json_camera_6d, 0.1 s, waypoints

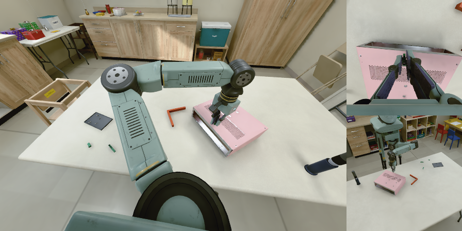R 208 28 553, 0 66 75, -55 -63 55, 9. Base. Camera 581, 0 -66 -75
{"arm": {"position": [0.208, 0.028, 0.553], "rotation": [-0.835, 0.411, -0.366, -0.550, -0.630, 0.548], "gripper": 0.009}, "base": [0.000, 0.000, 0.000]}

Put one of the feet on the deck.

{"arm": {"position": [0.209, -0.008, 0.523], "rotation": [-0.677, 0.551, -0.488, -0.736, -0.511, 0.444], "gripper": 0.007}, "base": [0.001, 0.000, 0.000]}
